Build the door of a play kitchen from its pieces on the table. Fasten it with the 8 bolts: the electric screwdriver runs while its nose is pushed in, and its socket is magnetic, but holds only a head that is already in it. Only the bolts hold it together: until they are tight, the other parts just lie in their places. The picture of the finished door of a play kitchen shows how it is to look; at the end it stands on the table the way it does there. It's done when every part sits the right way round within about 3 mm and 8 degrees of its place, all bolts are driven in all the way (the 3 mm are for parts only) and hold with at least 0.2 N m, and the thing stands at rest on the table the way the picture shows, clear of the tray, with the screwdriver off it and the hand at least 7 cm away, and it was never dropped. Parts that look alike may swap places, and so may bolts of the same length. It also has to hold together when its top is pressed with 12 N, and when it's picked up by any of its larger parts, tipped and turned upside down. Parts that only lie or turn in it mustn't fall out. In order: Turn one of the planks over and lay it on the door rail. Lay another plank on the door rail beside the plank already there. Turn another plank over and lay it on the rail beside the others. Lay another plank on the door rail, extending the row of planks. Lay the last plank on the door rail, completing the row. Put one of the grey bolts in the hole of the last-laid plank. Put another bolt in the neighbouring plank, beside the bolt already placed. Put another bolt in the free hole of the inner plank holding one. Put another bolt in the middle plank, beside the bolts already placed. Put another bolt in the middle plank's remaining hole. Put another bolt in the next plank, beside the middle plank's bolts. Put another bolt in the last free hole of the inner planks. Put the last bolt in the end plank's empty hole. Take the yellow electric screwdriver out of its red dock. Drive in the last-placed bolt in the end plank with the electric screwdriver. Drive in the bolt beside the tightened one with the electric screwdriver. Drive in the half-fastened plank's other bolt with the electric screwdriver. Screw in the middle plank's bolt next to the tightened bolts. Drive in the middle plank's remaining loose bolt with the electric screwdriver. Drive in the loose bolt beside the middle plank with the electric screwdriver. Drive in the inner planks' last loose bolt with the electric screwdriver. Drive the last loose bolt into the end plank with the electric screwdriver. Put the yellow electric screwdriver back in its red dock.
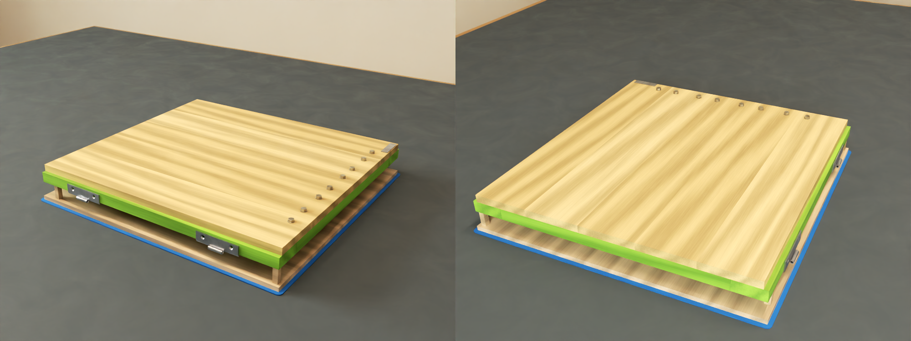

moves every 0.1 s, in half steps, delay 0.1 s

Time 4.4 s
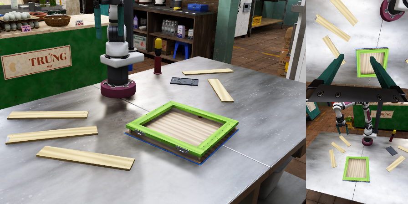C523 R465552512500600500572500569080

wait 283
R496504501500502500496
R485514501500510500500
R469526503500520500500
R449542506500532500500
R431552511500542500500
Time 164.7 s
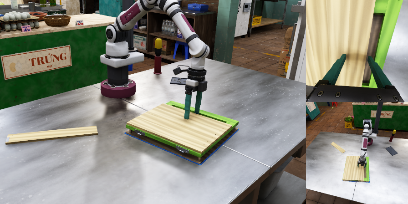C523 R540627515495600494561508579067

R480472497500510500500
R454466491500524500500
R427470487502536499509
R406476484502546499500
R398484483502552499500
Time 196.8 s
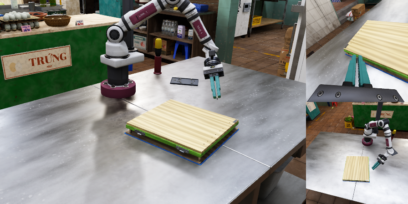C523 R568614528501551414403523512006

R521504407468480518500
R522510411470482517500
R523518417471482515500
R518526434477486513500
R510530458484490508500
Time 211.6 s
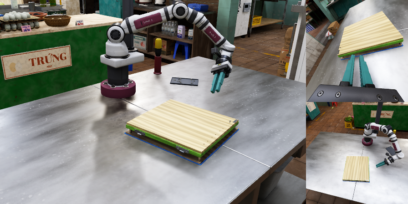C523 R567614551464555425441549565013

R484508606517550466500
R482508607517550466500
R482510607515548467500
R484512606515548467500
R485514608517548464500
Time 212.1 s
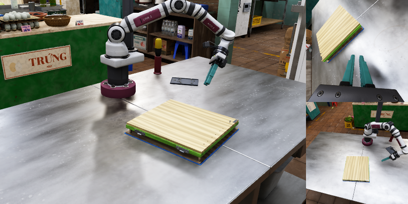C523 R563616578458576450489550586013

R484516606518550463500
R486516606519550465500
R485516604517550466500
R486516606517548466500
R487520607517548464500
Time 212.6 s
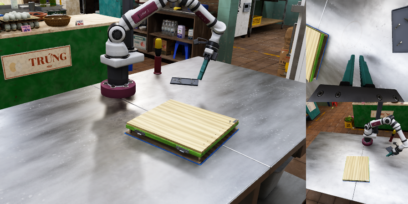C523 R559620605470593478540533585013

R487524607517548464500
R487530603517548466500
R488536594518544468500
R488542581516538473500
R489544564513530478500
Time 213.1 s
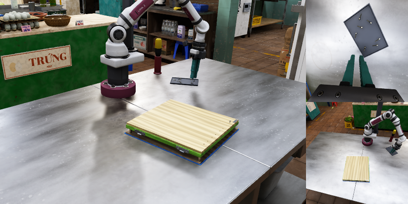C523 R556628629493600497576507565013

R493540539508520486500
R496530518506510493500
R500516506
R501506502502500499500
hold
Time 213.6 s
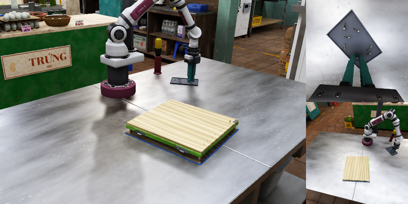C523 R555635635500600501582500558013

hold
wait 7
R502506499
R504514499
R504516499499500498500
R502516499501500497487
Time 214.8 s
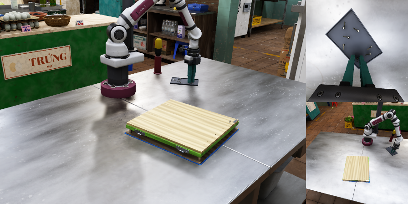C523 R555637634500600501582500558013

R498512501
R498510501500500500500
R503506503
R503506503
hold
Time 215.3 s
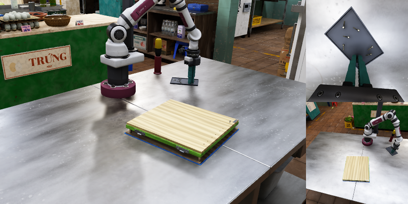C523 R555637634500600501582499558006

hold
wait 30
R500504500
R501494497502502499500
R503480490504504499500
R504466471509512497500
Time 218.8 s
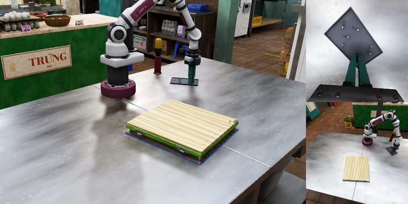C523 R555635634501600503582498557006

R506456447515522494500
R511458426521530492500
R513464414524536491500
R514470405528538490500
R514474401528540490500
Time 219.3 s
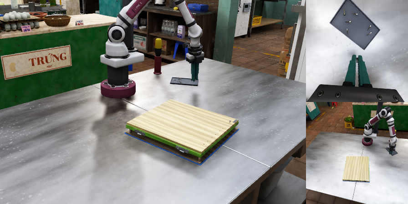C523 R558625615512597521593482531006

R516480400528542490500
R516482400528542490500
R514482401527540488500
R514482399527540488500
R513484397528542490500
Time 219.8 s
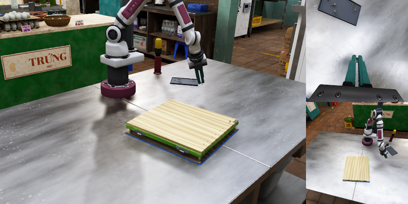C523 R562620589532587538595470489006

R515486396528542490500
R516486394530542489500
R515488392529542487500
R515490392529542487500
R514490394528542490500
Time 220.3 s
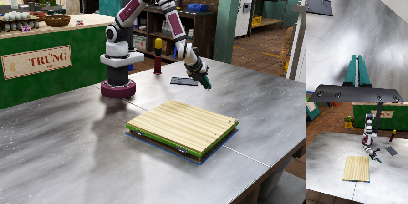C523 R565617561555571543580469448006

R512490395528542490500
R512492395530542489500
R513494393529544487500
R513496391529544487500
R513498391529542487500
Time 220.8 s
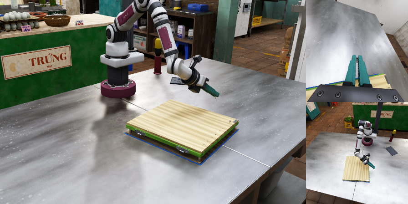C523 R568615534577553536552481417006

R512500393530542489500
R512502393528542490500
R512506393528544490500
R510514400526540488500
R510524411524536489500
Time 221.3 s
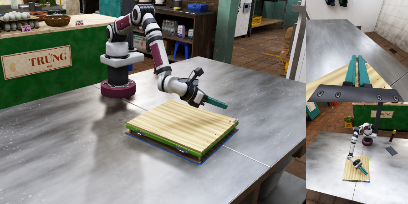C523 R571616507591538518519502402006

R508530435517526494500
R506530466509516497500
R503522486
R501512497
hold
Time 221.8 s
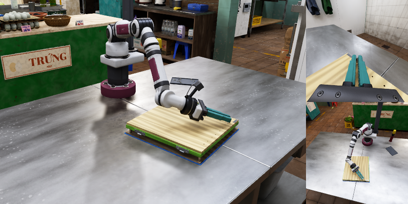C523 R572621497594533509507509401006

hold
hold
hold
R500500500
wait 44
R500502500
R500506500
R499510498
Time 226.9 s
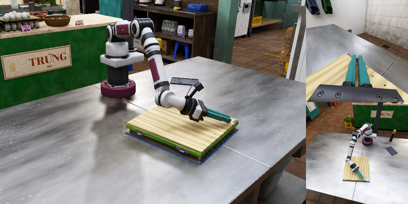C523 R572622498594534510507509401006

R499510498
R500508500
R498506501
R498510501
R500508500
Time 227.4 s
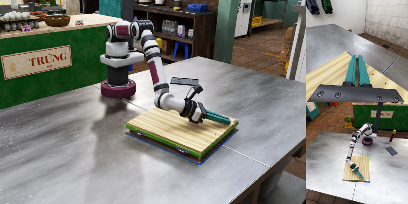C523 R572624497594533509507509401006

R500506500
hold
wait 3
R500502500500500500515
R500502500500500500507
hold
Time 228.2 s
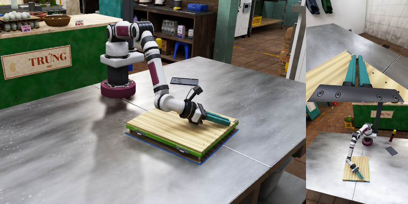C523 R572625497594533510507509401006

hold
hold
hold
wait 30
R501496502
R500484504501500502500
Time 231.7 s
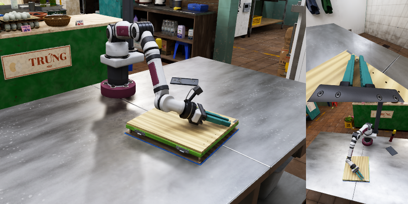C523 R572625497594533510507509401013

R497470514500498504500
R492462541499494509500
R487462569497490516500
R483468587497488520500
R480476597496486523500
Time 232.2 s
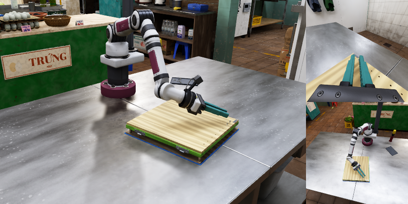C523 R569617507590541512509508401013

R477486605495484525500
R478492608495482525500
R479496610495482525500
R479498610495482525500
R478498608495484525500
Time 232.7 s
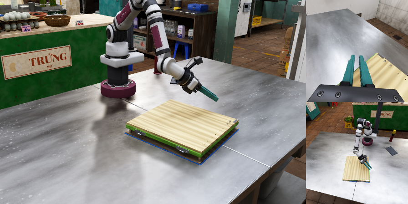C523 R564614534577561519519506402013

R480498608495484525500
R478500608492484524500
R476504607492484524500
R477508605492484524500
R479510606492484524500
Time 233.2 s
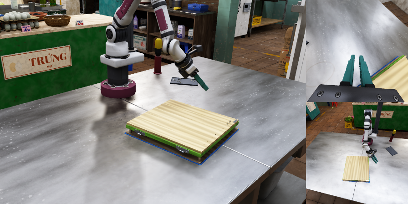C523 R558614561560577522530504405013

R479510604492486524500
R477508605492486524500
R478512606489486523500
R476516609489484523500
R476514607489486523500
